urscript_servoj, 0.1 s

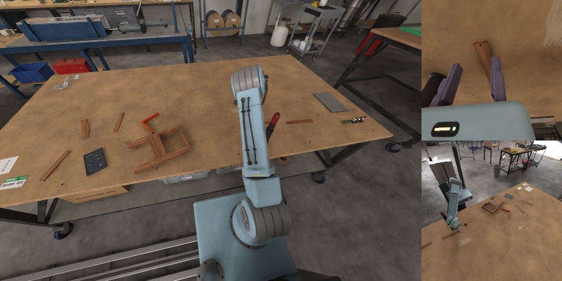R joints 2 53 -30 82 13 62 41, 630 -199 62, 0 0 -100, 99 -15 0, 48. Torso joints 456. Base. Camera 13 170 676, 60 -12 -79, -20 -98 0
servoj([0.0357, 0.9334, -0.5285, 1.4231, 0.2355, 1.0875, 0.7175])
rq_move(86)
set_torso([0.456])
set_base([0.000, 0.000, 0.0000])

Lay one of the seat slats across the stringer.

servoj([0.0460, 0.9432, -0.5266, 1.4200, 0.2427, 1.0808, 0.7173])
rq_move(122)
